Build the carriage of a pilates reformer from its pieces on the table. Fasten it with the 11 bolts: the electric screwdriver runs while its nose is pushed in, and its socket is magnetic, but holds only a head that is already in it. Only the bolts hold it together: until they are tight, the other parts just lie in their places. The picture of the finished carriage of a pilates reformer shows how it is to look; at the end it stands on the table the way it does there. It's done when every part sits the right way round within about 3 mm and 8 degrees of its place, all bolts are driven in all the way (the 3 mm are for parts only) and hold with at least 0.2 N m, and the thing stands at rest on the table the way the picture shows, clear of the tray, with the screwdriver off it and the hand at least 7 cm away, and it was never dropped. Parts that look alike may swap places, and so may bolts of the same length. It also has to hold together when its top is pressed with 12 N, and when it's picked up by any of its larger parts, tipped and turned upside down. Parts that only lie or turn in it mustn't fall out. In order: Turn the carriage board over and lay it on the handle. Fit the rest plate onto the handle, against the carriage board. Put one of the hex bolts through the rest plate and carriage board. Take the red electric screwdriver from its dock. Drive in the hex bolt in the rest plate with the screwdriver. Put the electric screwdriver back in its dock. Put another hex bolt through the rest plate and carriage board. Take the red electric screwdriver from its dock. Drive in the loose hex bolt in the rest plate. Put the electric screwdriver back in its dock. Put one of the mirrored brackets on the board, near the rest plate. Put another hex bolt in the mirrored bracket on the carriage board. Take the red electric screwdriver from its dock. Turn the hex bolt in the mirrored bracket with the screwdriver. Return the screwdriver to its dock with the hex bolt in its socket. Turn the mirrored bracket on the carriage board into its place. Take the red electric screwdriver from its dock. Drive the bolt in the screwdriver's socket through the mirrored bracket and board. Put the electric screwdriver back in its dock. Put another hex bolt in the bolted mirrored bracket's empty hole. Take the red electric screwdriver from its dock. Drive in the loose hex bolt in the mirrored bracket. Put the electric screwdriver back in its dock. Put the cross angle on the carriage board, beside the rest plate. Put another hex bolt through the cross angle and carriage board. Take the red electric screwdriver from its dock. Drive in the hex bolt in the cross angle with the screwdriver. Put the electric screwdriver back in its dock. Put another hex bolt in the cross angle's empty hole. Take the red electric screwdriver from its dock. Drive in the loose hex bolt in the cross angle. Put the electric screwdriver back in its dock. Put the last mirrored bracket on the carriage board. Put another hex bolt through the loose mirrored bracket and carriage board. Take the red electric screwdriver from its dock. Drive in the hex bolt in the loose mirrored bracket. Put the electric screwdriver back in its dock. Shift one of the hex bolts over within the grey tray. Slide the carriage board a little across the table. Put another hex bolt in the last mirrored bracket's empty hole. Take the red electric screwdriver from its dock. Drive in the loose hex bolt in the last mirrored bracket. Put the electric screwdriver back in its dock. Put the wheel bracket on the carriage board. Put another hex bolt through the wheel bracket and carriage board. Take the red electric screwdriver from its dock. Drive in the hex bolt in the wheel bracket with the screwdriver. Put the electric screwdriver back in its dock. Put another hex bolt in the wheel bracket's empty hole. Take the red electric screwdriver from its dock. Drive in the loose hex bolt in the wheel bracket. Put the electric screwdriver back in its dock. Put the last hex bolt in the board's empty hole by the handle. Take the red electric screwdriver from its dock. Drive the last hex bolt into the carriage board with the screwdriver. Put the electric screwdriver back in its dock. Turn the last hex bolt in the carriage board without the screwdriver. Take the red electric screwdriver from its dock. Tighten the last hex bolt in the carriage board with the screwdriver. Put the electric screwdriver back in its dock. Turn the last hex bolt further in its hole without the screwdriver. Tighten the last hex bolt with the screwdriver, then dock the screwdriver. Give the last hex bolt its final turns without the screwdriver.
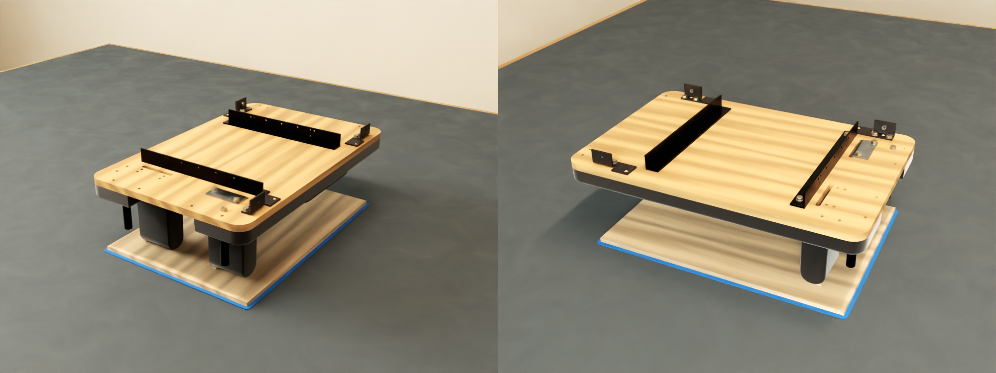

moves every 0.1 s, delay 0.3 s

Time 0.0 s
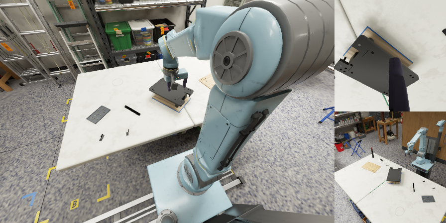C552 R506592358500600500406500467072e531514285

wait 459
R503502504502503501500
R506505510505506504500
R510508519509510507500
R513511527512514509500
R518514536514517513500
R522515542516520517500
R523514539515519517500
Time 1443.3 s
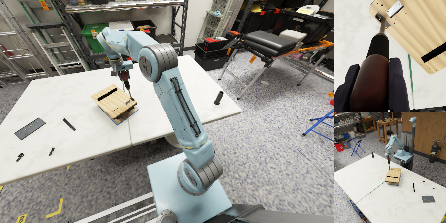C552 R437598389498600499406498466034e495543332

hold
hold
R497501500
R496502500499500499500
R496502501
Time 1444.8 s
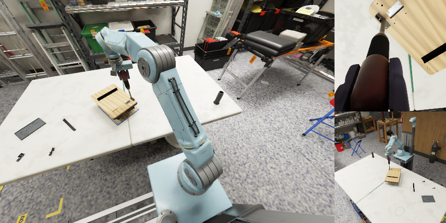C552 R436598389499600498406499466034e493544333

hold
hold
hold
hold
hold
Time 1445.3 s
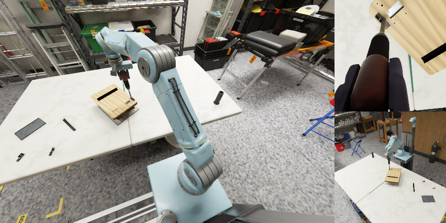C552 R436598389499600498406499466034e493544333

hold
hold
hold
hold
hold
hold
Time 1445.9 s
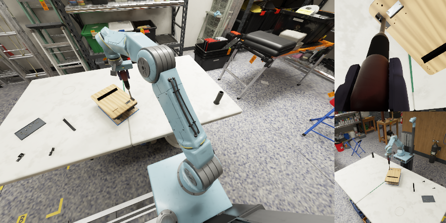C552 R436598389499600498406499466034e493544333

hold
hold
hold
hold
hold
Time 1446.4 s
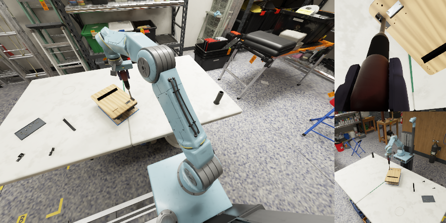C552 R436598389499600498406499466034e493544333

hold
hold
hold
hold
hold
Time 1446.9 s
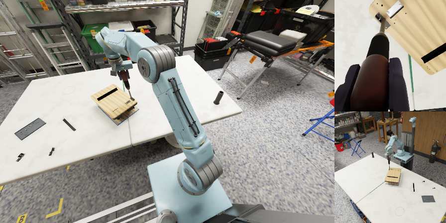C552 R436598389499600498406499466034e493544333

hold
hold
hold
hold
hold
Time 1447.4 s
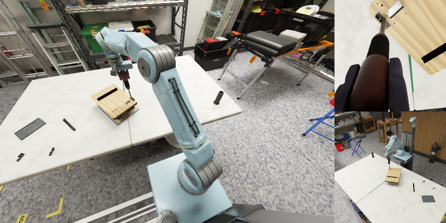C552 R436598389499600498406499466034e493544333

hold
hold
hold
hold
hold
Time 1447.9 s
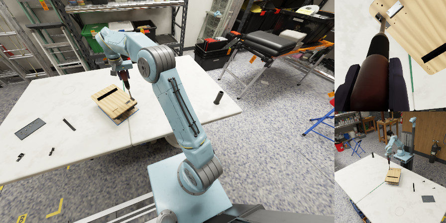C552 R436598389500600498406499466034e493544333

hold
hold
hold
hold
hold
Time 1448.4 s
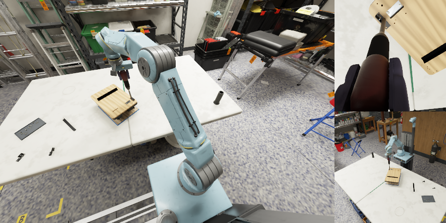C552 R436598389499600498406499466034e493544333

hold
hold
hold
hold
hold
